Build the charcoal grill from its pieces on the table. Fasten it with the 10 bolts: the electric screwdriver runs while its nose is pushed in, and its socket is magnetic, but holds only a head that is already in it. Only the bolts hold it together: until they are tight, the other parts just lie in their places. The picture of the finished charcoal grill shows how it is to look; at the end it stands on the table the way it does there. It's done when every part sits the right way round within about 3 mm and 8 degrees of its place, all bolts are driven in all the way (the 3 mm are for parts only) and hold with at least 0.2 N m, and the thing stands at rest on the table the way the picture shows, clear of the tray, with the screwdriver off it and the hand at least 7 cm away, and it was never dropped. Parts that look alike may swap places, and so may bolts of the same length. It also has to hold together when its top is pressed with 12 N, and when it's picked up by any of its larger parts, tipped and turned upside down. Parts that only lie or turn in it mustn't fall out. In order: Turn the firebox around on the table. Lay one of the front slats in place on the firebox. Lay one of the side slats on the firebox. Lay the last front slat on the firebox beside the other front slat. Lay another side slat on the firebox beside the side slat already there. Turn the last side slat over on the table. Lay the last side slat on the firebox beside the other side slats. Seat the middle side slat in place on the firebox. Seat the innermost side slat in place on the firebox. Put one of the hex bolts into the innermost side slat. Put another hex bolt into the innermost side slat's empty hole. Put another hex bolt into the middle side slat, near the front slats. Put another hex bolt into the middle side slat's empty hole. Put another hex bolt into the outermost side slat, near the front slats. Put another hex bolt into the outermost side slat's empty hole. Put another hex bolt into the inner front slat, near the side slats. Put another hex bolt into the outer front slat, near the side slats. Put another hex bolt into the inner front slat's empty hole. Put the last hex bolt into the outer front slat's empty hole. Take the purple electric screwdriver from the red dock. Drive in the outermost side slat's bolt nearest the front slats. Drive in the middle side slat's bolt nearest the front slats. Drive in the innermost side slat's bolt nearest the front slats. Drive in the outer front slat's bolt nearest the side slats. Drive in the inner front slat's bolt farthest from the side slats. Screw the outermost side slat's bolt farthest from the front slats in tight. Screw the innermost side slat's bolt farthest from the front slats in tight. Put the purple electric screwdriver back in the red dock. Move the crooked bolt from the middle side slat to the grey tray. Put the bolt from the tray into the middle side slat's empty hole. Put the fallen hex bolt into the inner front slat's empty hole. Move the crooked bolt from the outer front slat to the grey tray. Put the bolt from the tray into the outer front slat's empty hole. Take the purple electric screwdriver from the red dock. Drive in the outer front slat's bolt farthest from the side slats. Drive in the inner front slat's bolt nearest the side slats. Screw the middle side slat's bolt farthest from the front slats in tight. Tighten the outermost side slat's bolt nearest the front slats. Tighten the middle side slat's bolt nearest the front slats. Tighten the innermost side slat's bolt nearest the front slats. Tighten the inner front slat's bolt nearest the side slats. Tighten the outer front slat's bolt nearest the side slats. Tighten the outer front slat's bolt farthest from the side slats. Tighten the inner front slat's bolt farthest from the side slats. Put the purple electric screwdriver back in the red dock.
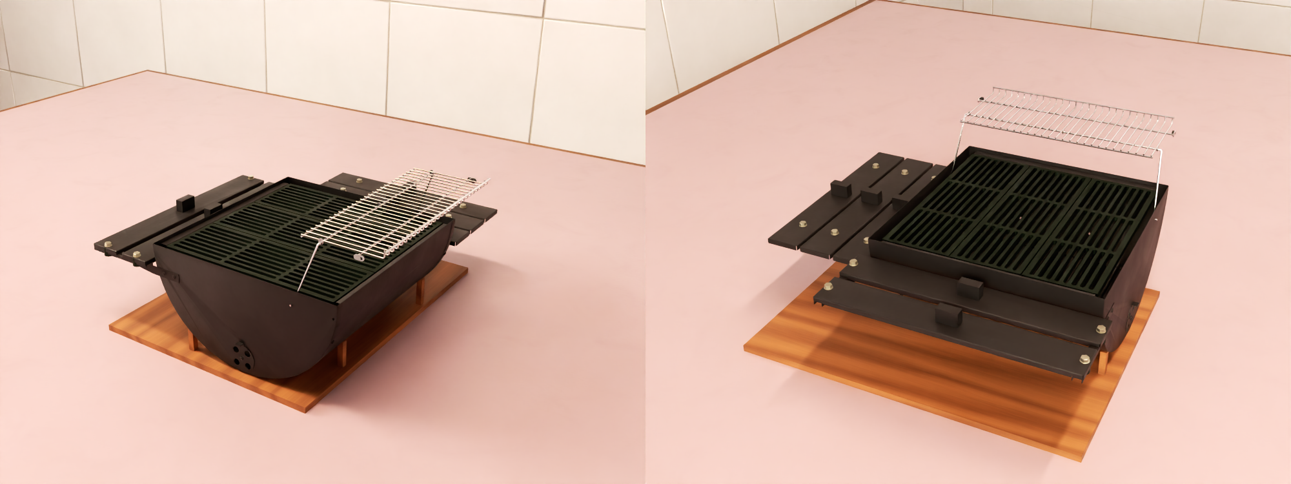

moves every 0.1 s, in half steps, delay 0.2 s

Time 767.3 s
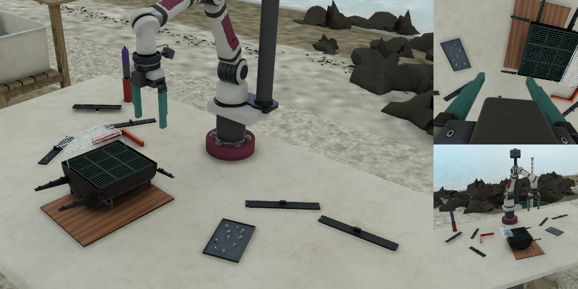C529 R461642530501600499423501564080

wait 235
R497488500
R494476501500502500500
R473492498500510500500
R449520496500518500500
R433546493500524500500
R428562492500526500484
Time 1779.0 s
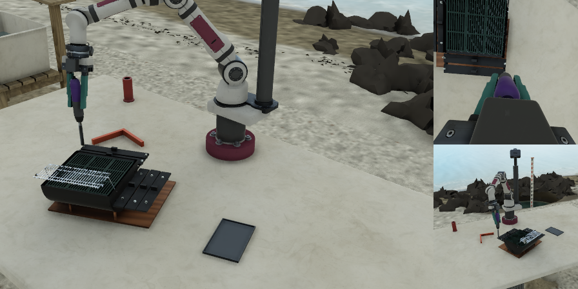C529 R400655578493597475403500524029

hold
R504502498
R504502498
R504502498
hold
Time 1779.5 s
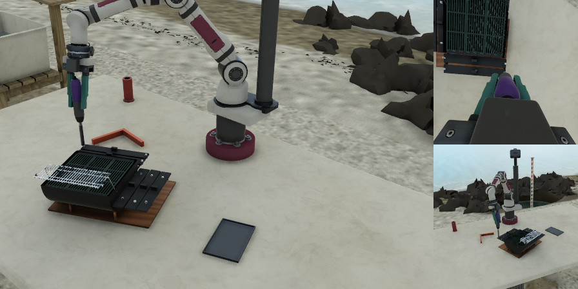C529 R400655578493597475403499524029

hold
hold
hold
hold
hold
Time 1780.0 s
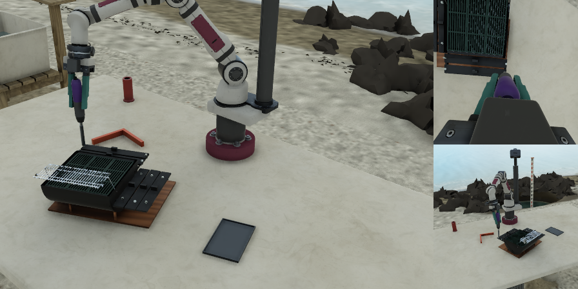C529 R401655578493597475403499524029

hold
hold
hold
hold
hold
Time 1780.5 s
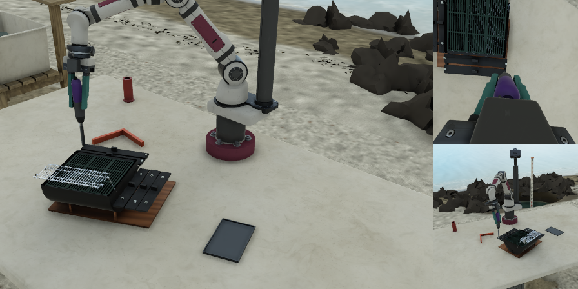C529 R401655578493597475403499524029

hold
hold
R499502502
hold
R497502500
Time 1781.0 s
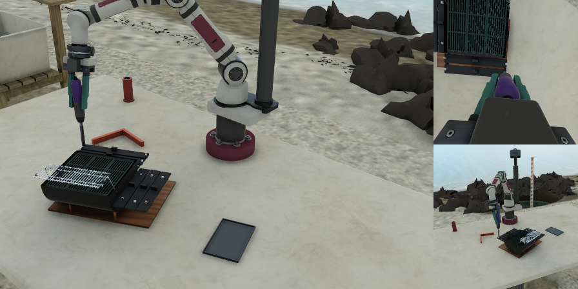C529 R401655578493597475403499524029

hold
R499502502
hold
hold
hold
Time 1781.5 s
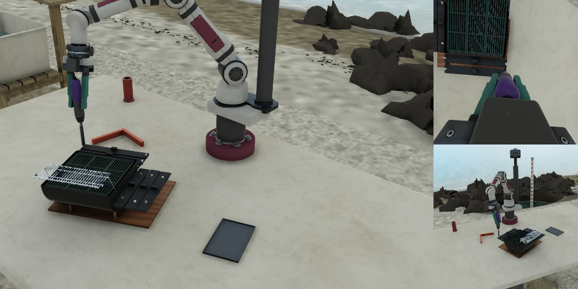C529 R400655578494596475403500524029

hold
hold
hold
hold
hold
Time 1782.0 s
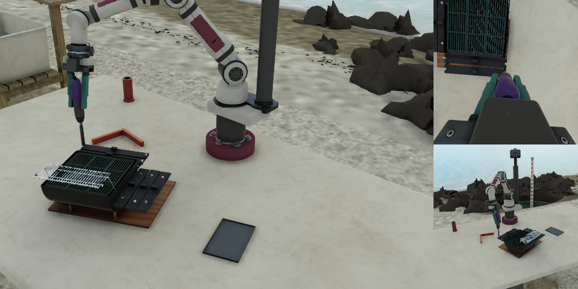C529 R400655578494596475403500524029

hold
hold
hold
hold
hold
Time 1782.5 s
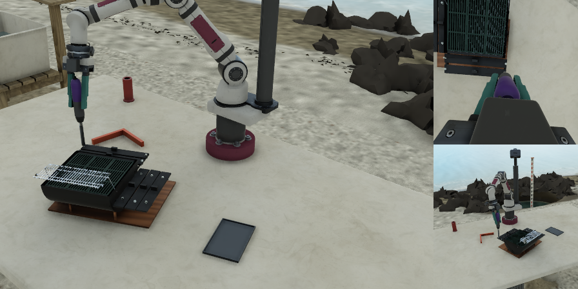C529 R400655578494596475403500524029

hold
hold
hold
hold
hold
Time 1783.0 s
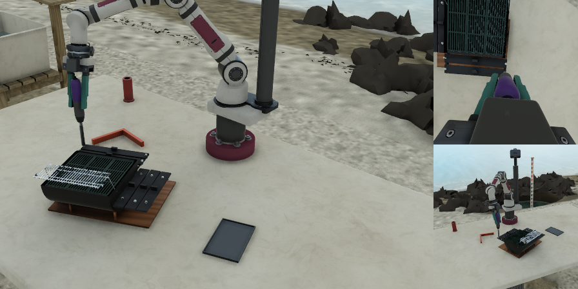C529 R400655578494596475403500524029

hold
hold
hold
hold
hold
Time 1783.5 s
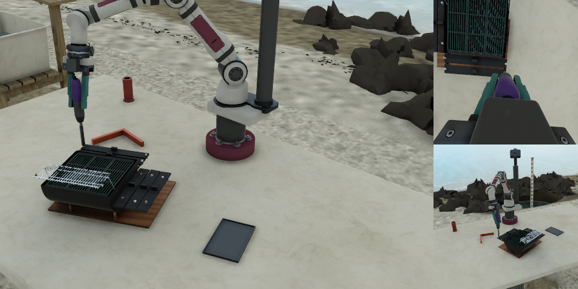C529 R400655578494596475403500524029

hold
hold
hold
hold
hold
hold
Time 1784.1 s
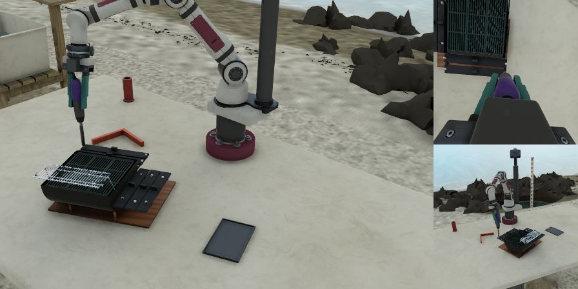C529 R400655578494597475403500524029

hold
hold
hold
hold
hold
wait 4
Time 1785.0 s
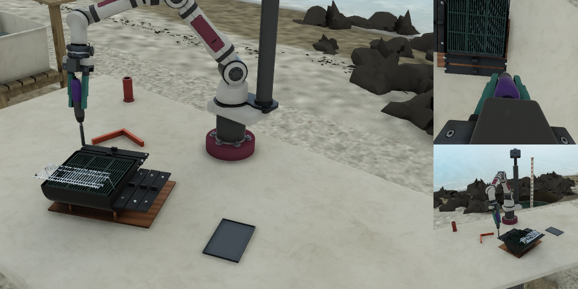C529 R400655578494597475403500524029

hold
hold
hold
hold
hold
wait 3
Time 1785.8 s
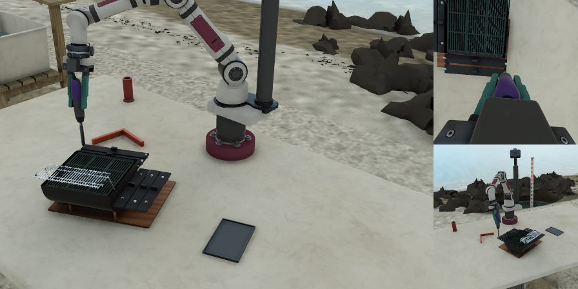C529 R400655578494597475403500524029

hold
hold
hold
hold
hold
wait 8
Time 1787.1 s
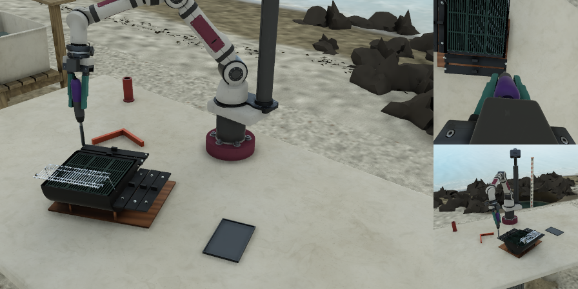C529 R400655578494597475403500524029

hold
hold
hold
hold
hold
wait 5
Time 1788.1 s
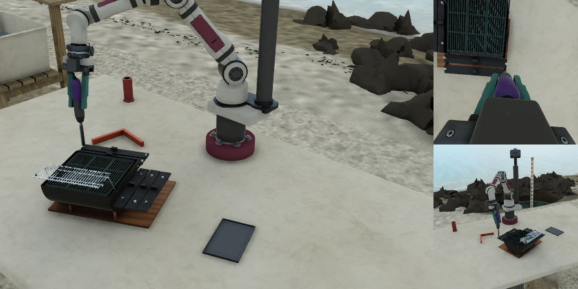C529 R400655578494597475403500524029

hold
hold
hold
hold
hold
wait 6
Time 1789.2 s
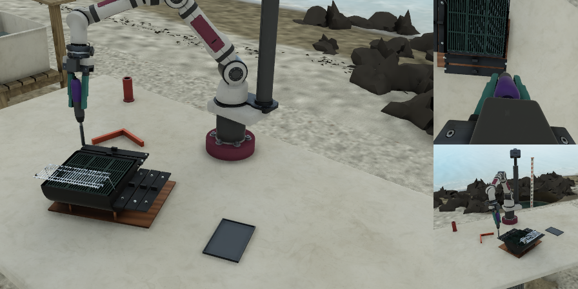C529 R400655578494597475403500524029

hold
hold
hold
hold
hold
hold
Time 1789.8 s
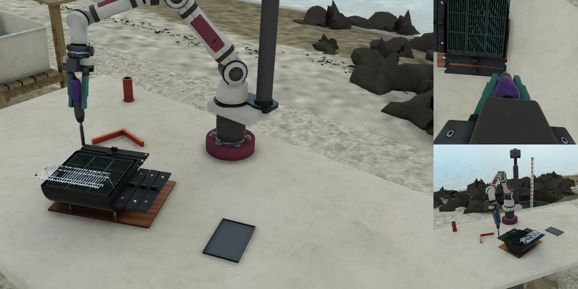C529 R400655578494597475403500524029

hold
hold
hold
hold
hold
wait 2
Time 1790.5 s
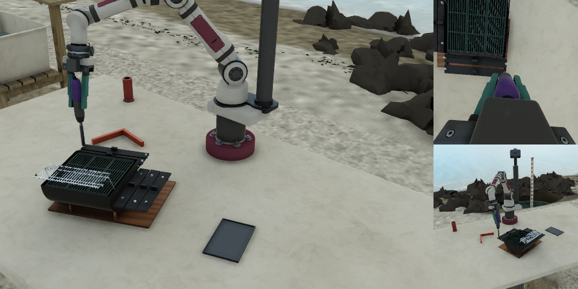C529 R400655578494597475403500524029

hold
hold
hold
hold
hold
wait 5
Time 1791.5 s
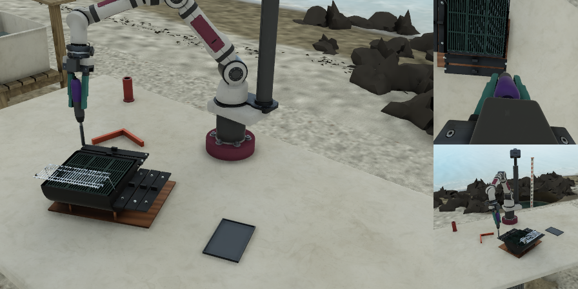C529 R400655578494597475403500524029

hold
hold
hold
hold
hold
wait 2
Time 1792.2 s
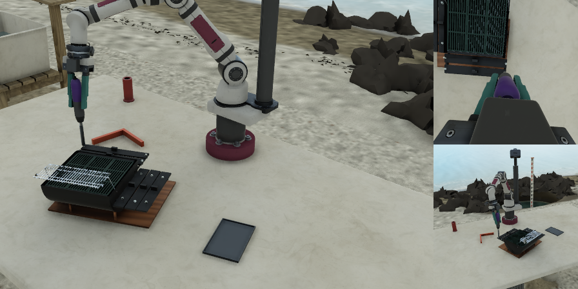C529 R400655578494597475403500524029

hold
R500502500
R506502499
R507502501
hold
R503500503
R503502503
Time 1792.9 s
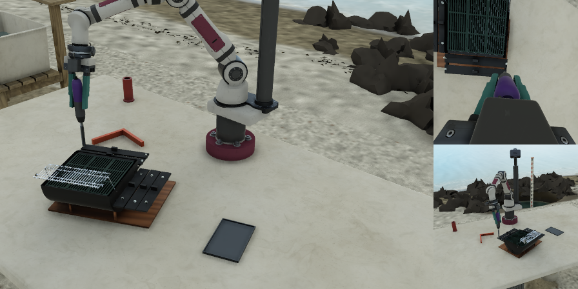C529 R401655578493596475403499524029

hold
R502502504
hold
R499502504
hold
